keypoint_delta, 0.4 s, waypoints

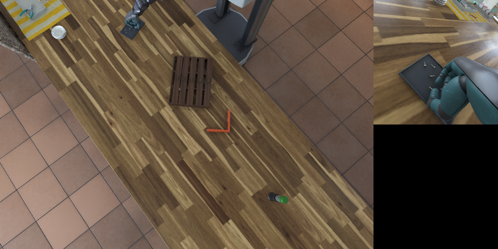R -362 1423 941, 11 97 -21, -94 17 30, 0, tips 18 35 104, 19 60 104, 6 37 87, -9 32 78, -18 32 70. Base. Camera 1434, -2 98 21, 100 2 0

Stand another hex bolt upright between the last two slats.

R499509495499501501499500501t500500500i499500500m500500500r500500499l500500500
